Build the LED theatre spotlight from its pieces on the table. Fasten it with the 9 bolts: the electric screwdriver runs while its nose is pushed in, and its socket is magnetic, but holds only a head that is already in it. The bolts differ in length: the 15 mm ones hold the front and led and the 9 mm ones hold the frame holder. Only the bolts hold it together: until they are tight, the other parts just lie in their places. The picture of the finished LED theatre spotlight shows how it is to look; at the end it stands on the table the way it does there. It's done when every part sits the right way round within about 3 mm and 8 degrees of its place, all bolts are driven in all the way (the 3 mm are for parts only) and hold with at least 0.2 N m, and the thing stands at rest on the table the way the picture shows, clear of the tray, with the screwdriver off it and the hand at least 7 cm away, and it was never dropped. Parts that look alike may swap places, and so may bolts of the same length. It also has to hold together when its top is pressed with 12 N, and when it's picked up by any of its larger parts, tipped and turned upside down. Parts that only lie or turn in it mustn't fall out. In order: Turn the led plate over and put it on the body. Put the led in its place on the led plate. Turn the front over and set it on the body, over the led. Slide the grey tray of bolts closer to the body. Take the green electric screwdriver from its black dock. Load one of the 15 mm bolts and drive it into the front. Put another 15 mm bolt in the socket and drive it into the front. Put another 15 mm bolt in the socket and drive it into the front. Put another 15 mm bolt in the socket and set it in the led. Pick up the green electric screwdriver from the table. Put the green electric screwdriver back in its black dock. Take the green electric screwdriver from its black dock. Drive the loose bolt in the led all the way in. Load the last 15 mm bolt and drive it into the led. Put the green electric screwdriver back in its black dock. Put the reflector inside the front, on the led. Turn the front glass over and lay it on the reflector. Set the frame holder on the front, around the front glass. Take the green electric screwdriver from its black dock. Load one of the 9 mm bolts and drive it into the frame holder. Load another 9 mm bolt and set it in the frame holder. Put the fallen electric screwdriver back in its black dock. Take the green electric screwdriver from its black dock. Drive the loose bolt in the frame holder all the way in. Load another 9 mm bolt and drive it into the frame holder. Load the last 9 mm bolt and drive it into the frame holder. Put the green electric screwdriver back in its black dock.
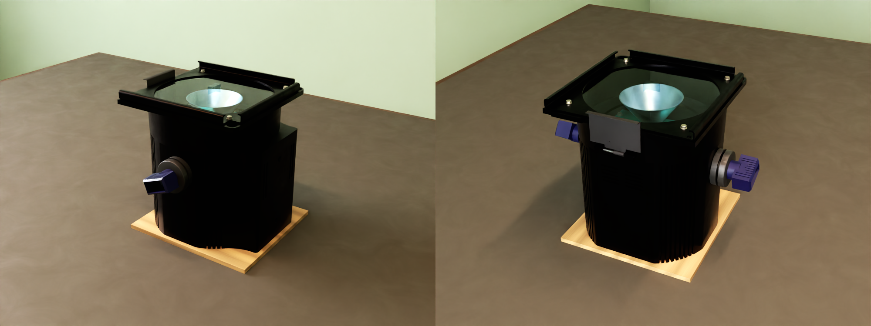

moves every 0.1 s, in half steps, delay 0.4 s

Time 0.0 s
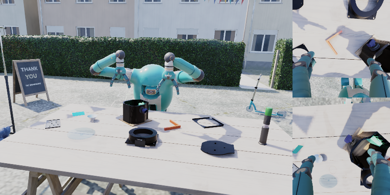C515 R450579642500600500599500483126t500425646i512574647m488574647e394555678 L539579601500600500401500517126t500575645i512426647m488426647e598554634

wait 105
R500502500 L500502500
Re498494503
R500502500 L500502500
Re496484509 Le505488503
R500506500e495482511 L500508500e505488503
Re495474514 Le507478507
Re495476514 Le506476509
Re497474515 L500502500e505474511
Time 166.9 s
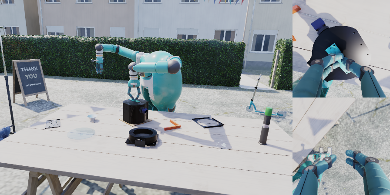C515 R389570740500600500439500579022t500479646i512518646m488519647e422516808 L479599622503600502400504498000t500508645i512497644m488491646e544534587

L500502500t500492496m500506498
hold
hold
Lt500494497
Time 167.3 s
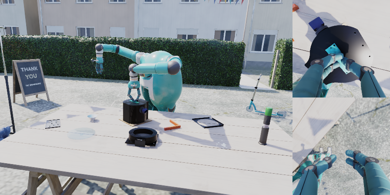C515 R389570740500600500439500579022t500479646i512518646m488519647e422516808 L479602622503600502400503497000t500506644i512498644m488493645e544536587

hold
hold
hold
Lm500507497
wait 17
Lt500494498
Lt500497499i500501500m500504499
Lt500499500i500501500m500501500
Lt500501500i500499500m500499500
Lt500503500i500497500m500497500
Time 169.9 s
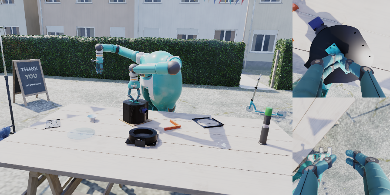C515 R389570740500600500439500579022t500479646i512518646m488519647e422516808 L479602622503600502400503497000t500505644i512498644m488493645e544536587

Lt500504500i500496500m500496500
Lt500503500m500498500
Lt500502500m500499500
Lt500502500
L500498500
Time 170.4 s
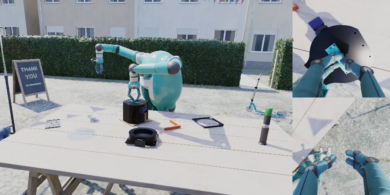C515 R389570740500600500439500579022t500479646i512518646m488519647e422516808 L479602622503600502400503497000t500506644i512497644m488492646e544536587

L500492500
L500490500t500501501i500499501m500499500
Lt500502501i500497501
Lt500502501i500495502m500498501
Lt500502501
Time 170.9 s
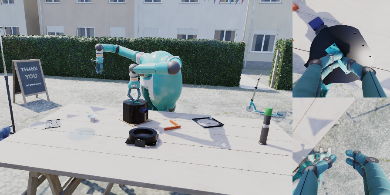C515 R389570740500600500439500579022t500479646i512518646m488519647e422516808 L480602622503600502400503497000t500510644i512494644m488490646e544536587

Lt500502501i500496502
hold
hold
hold
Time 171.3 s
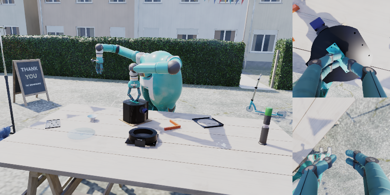C515 R389570740500600500439500579022t500479646i512518646m488519647e422516808 L480601622503600502400503497004t500511645i512492645m488489646e544535587

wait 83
L501490498t500508500i500492500m500491500
L501474498t500517500i500483500m500483500
L499468480498498503500t500516500i500484500m500483500
L500472444495496507500t500511500i500489500m500489500
L501482415496496509500
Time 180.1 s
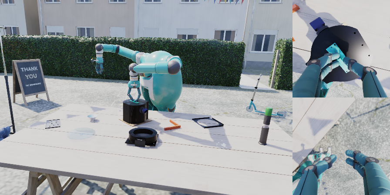C515 R389570740500600500439500579022t500479646i512518646m488519647e422516808 L480601622503600502400503497008t500513645i512488647m488488647e544535587

L502494399496494509500
L504502393496494509500
L505502391496494509500
L503506395495494511500
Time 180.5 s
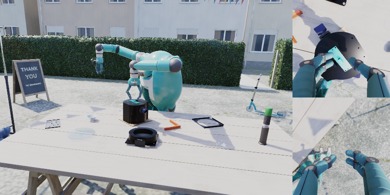C515 R389570741500600500439500579022t500479646i512518646m488519647e422516808 L479595616501600500400501496040t500529646i512472647m488472647e548532587

L500514398495494511500
L501528401495494511500e514506500
L504538403495494511500
L504548407498494510500
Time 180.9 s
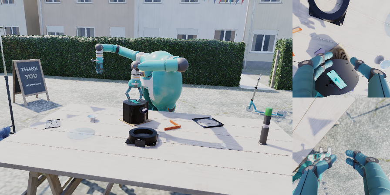C515 R389570740500600500439500579022t500479646i512518646m488519647e422516808 L480594593494600498401494492044t500531646i512470647m488470647e558530586

L502554413498494510500
L499558414495494511500
L501558411495494511500
L501558418496494509500
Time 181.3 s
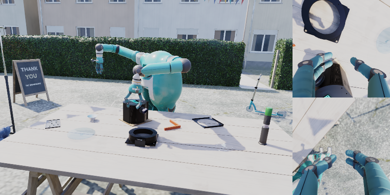C515 R389570740500600500439500579022t500479646i512518646m488519647e422516808 L480600571486599494402485488044t500531646i512470647m488470647e562532587

L502558431496494509500
L500552454497496508500
L499542480
L498526496
